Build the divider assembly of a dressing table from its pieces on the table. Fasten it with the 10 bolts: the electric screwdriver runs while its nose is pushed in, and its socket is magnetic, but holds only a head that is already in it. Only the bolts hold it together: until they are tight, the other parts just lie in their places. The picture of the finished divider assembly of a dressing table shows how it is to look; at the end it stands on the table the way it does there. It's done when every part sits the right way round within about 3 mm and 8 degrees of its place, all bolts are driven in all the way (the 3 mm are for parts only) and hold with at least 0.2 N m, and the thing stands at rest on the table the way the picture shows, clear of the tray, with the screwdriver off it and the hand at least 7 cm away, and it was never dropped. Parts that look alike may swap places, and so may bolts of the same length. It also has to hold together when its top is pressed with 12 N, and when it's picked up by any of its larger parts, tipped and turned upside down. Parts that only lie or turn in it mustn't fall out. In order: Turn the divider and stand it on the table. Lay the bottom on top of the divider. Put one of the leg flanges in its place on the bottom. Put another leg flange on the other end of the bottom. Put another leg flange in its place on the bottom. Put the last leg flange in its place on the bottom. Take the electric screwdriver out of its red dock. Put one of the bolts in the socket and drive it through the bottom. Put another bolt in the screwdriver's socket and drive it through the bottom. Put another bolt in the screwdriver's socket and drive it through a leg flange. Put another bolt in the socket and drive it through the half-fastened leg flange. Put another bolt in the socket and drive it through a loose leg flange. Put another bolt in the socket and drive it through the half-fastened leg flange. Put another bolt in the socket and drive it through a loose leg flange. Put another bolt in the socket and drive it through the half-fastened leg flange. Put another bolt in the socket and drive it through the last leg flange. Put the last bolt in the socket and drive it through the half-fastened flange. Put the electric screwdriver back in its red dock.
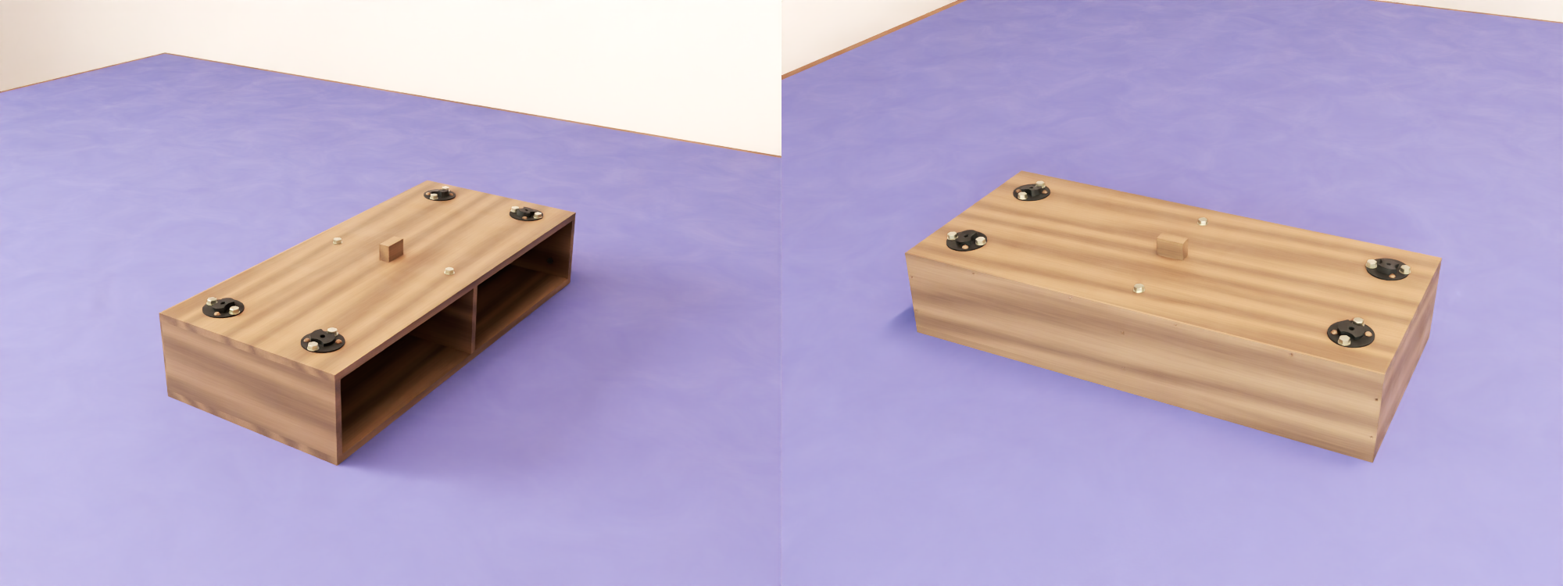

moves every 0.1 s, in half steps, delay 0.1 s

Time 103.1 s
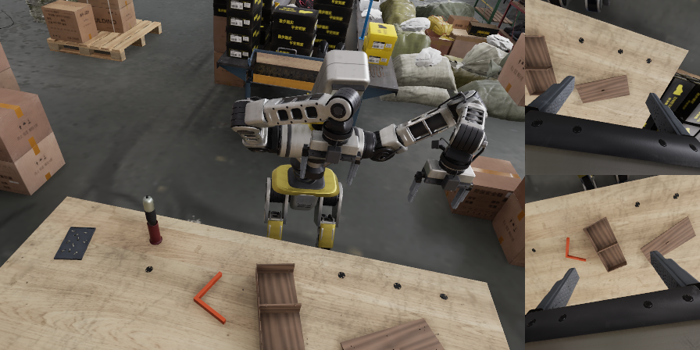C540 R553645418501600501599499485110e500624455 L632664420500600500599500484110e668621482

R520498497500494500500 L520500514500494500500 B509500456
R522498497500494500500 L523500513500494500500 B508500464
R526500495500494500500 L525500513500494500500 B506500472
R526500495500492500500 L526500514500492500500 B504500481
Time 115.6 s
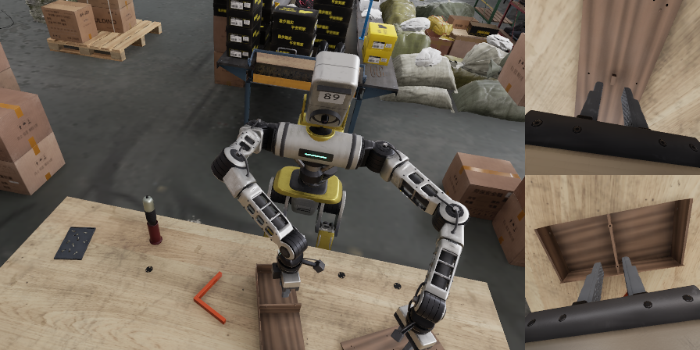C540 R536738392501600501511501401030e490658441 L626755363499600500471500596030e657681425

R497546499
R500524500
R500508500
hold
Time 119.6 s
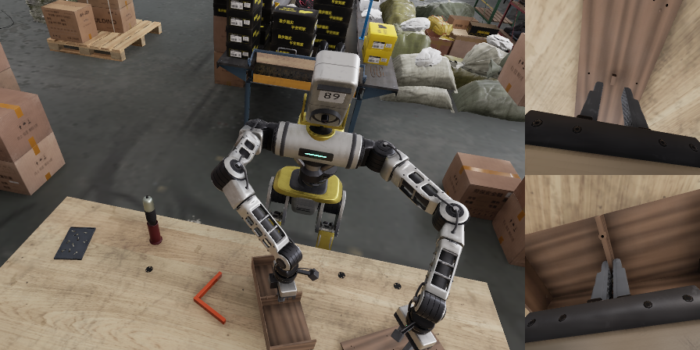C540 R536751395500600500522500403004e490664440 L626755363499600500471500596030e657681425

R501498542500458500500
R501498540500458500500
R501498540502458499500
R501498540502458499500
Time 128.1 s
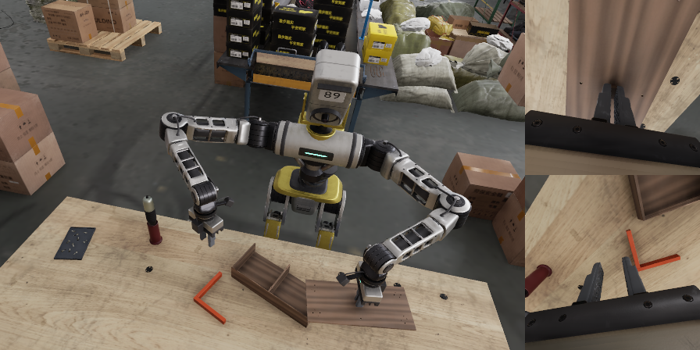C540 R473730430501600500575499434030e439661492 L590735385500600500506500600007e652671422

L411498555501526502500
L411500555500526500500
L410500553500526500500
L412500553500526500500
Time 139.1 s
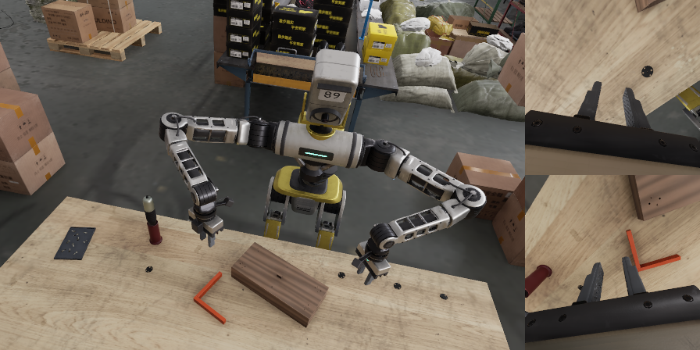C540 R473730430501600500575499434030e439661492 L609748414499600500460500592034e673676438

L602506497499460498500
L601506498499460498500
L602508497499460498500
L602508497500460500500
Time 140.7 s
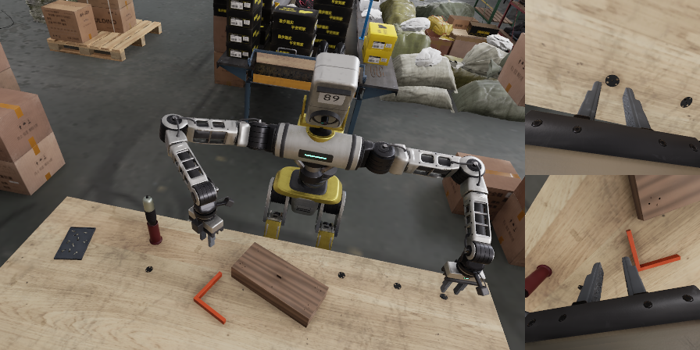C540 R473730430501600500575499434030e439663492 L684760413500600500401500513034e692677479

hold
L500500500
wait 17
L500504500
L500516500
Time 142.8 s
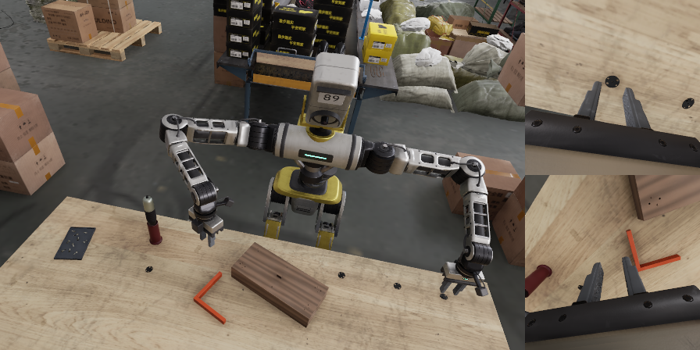C540 R473730430501600500575499434030e439663492 L684761413500600500401500514034e692677479

L501530502
L499538504
L499536504
L501528502
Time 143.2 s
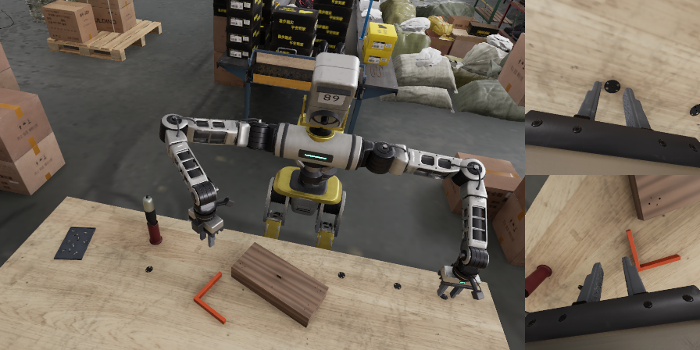C540 R473730430501600500575499434030e439663492 L684767414500600500401500514034e692678476

L500518500
L500510500
L500504500500502500497
L500504500500502500500
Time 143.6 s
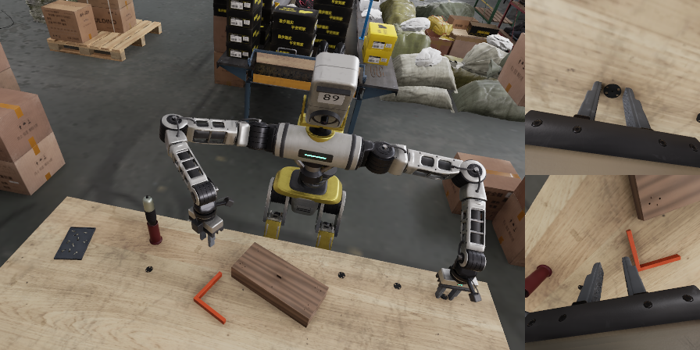C540 R473730430501600500575499434030e439663492 L684770413500600500401500513032e692678475

L498504501500500500497
hold
L500504500500500500497
hold
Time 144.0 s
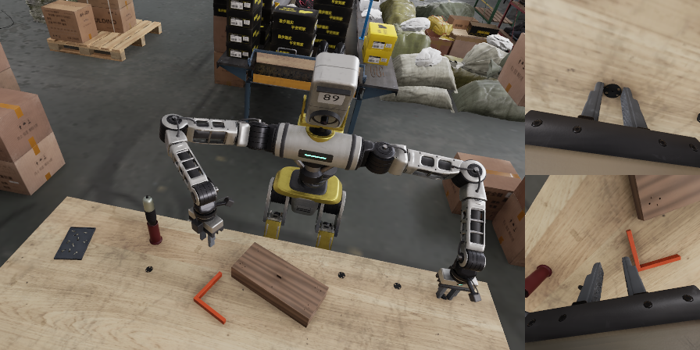C540 R473730430501600500575499434030e439663492 L684770414500600500401500514026e692678475

L500504500500500500497
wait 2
L500504500500500500496
L500504500500500500508
hold
R502500499 L500498500
R508498497498504494500 L500480500
R516496497498508488497 L496456499501500502500
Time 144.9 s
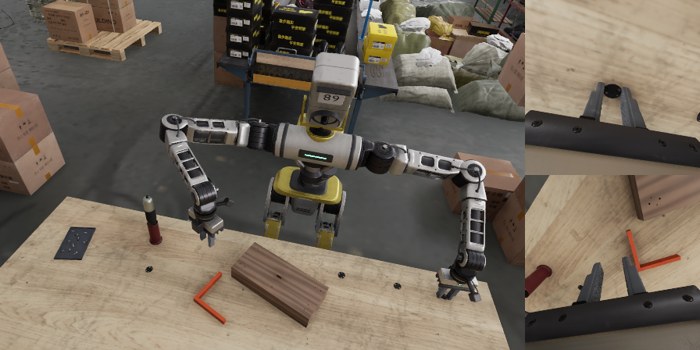C540 R474730430501600500575499434030e439663492 L684770414500600500401500514026e692678475

R524494496499512484508 L481434500502502506500
R530494494497516480497 L466422501504502511500
R535494492497518473500 L453418499507502515500
R542492492498520469500 L443418500508502518500
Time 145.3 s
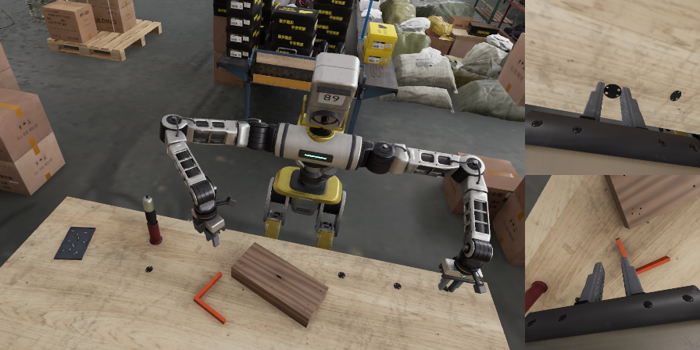C540 R479729428515599497567488427024e438664493 L679755414494600501401494515026e692677480

R545490489497522467497 L437420500509502520500
R546488491499522466500 L435422501509502520500
R544488492501522466500 L429426501508502523500
R543488490503520465500 L422432501509502527500
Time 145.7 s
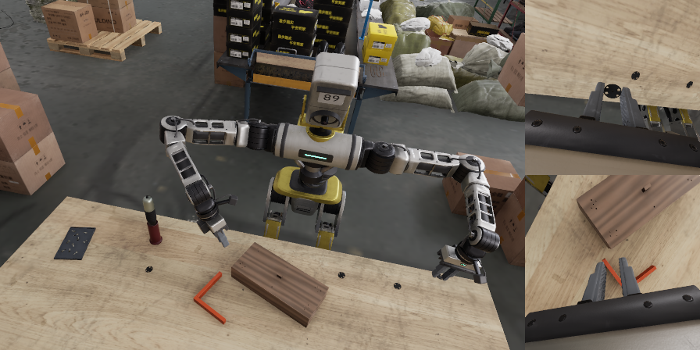C540 R489726426538592492549473417021e437667495 L665737414480598507403479516026e692676479

R543486490503520465500 L413442500510504530500
R545486489506520466500 L405454500511504532500
R546486491506518466503 L399466500511504532500
R544486492507518464500e500506500 L395474502512504534500
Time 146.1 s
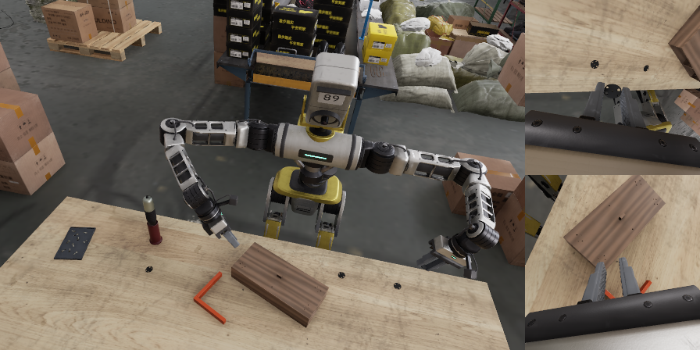C540 R499724424558580488528466410024e437669496 L646726414459590515411457516026e692676474

R542486492509518463497 L393484502512504536500
R543484490509516465500 L393490502512502536500
R544486492509514465500 L394494500512502536500
R541484490511514465500 L394494500510502537500e483500457
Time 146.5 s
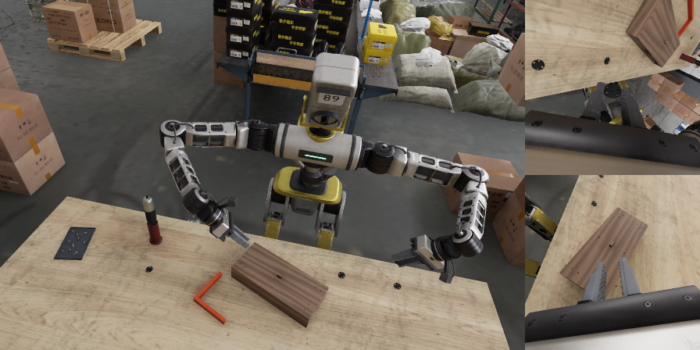C540 R508720422576563485508468406021e437671496 L623722414438575524426434513026e689677466

R541484490513512464500 L396494499510502537500
R542484492511512463500 L396494499510502535500
R542486492513510462503 L396494499510502535500e475512451
R539482491513510464500 L396492499508500535500
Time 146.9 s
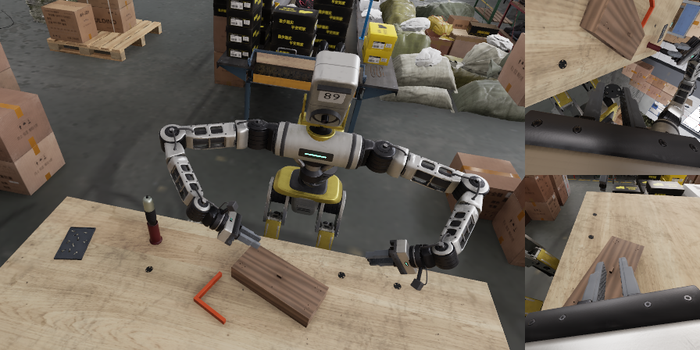C540 R517717420589542482491477403021e437674493 L600721414422554531446416508026e685679456

R539482491513508464497 L398492498508500537500
R540484493515506463500 L398490498510500537500e461528448
R539484491515504463500 L398484498510500535500
R539484491516504465500 L400478498508500535500
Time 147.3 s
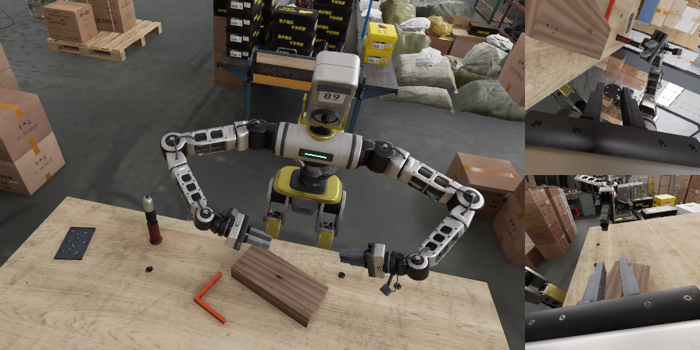C540 R526713418596519480481492402021e438680490 L577718414411528535470405502026e678683444

R542486492513502470500 L402474497508500535500
R544490492509502478500 L404472498507498533500
R537494492506502485503 L412476502507498527500
R532498494502500493500 L426482506504498520500e452530472
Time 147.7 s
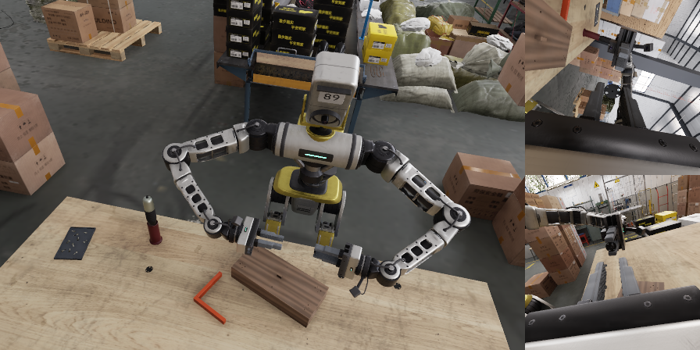C540 R535711417598501479479505402021e441687485 L556712414407503536495400496026e666692434

R524498496499500498497 L446490508502500512500
R516498497 L465498508
R508500499 L483500506
hold
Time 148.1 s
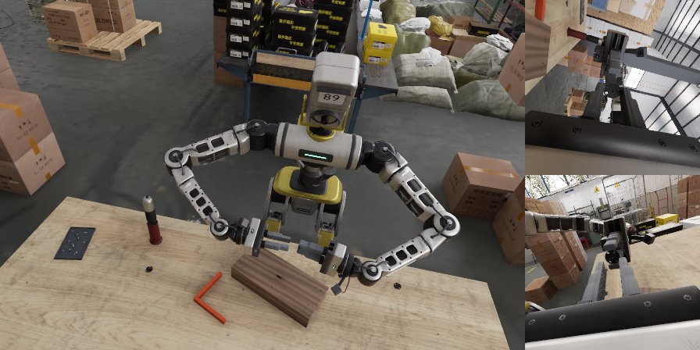C540 R539710416598499479479506402021e443689482 L545710415407496536503400494026e658697430

hold
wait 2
R500500500500500500503
hold
R500500500500500500497
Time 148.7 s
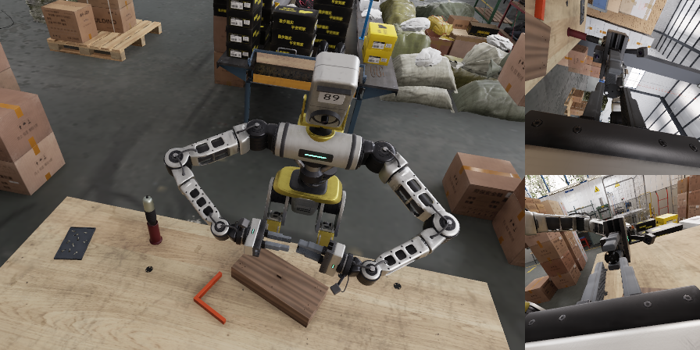C540 R539710416598500479479505402024e443690481 L545710415407496536502400494026e658697430

hold
hold
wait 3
R500500500500500500503
hold
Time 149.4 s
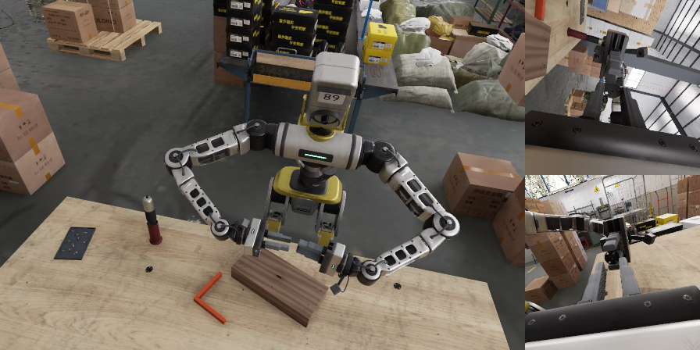C540 R539710416598500479479505402021e443690481 L545710415407496536502400495026e658697430

R500500500500500500497
hold
hold
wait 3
R500500500500500500503
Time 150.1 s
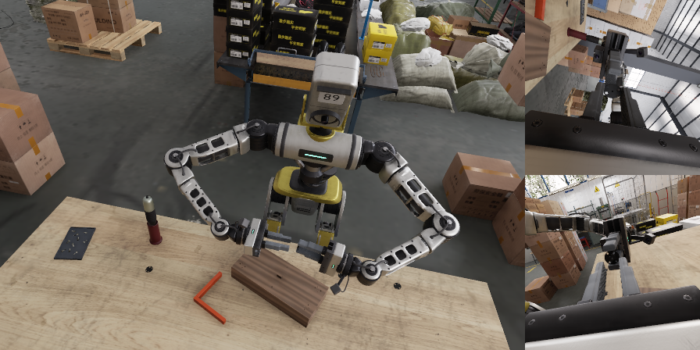C540 R539710416598500479479505402021e443690481 L545710415407496536502400495026e658697430

hold
R502500499500500500497
R512498498501502504500
R524498496504504507500
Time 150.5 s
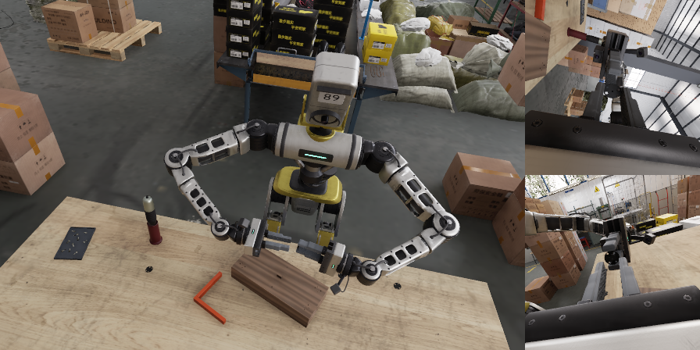C540 R540710416598500479479506402021e443690481 L545710415407496536502400495026e658697430

R528498497504504507500
R522500497
R512500498501502502500
R504500499500502500503
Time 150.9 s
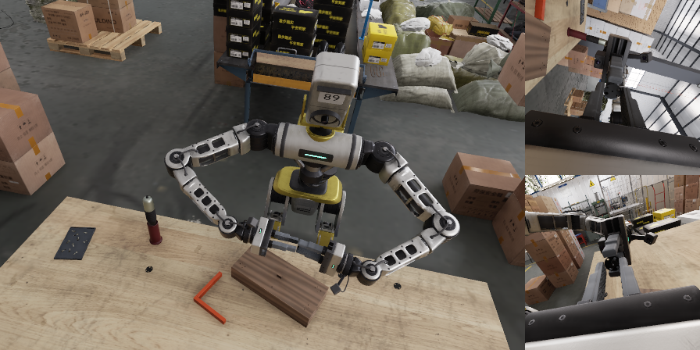C540 R545710415597504477477507403021e444689479 L545710415407496536502400494026e658697430

hold
R498500501500500500497
hold
R500500500
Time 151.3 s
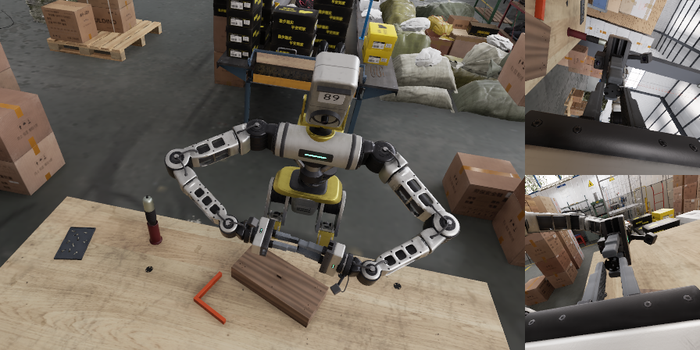C540 R545710415597504476476507403021e444689479 L545710415407496536502400495026e658697430

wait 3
R500500500500500500503
R502500499e501492496
R506500498500500500497
R507502496
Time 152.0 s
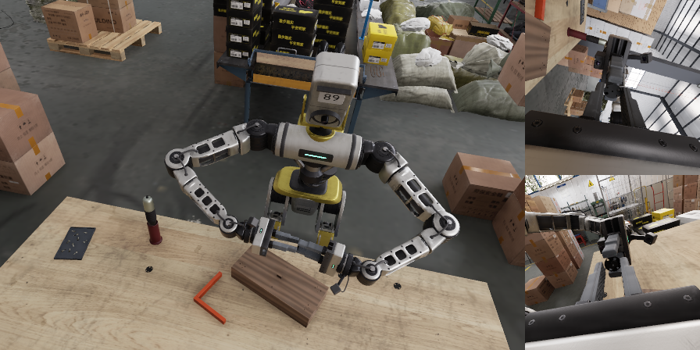C540 R545710415597504476476507403024e444688478 L545710415407496536502400495026e658697430

hold
hold
R501500502500500500497
hold
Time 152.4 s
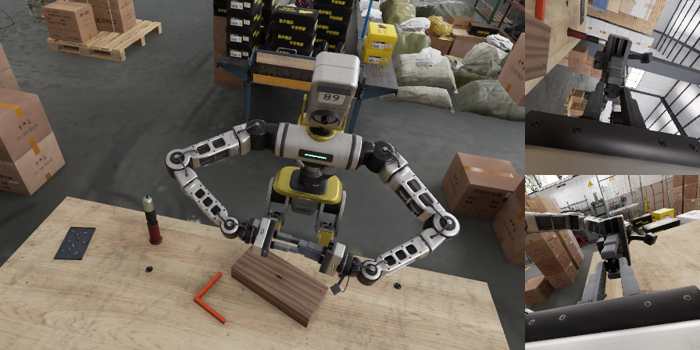C540 R546710414597504476476507403021e444688477 L545710415407496536502400495026e658697430

R500500500500500500497
hold
R500500500500500500497
hold
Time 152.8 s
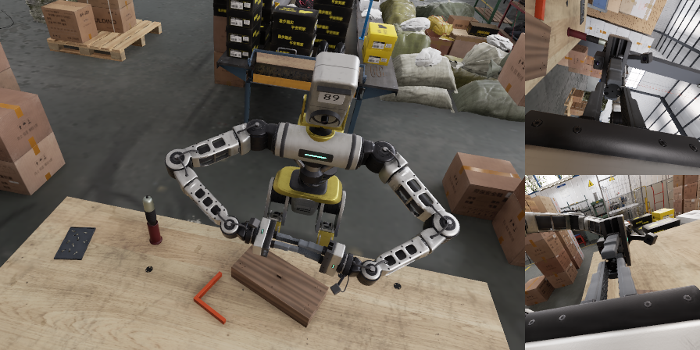C540 R546710414597504476476507403015e444688477 L545710415407496536502400495026e658697430

hold
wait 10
L500500500500500500515
L500500500500500500508
hold
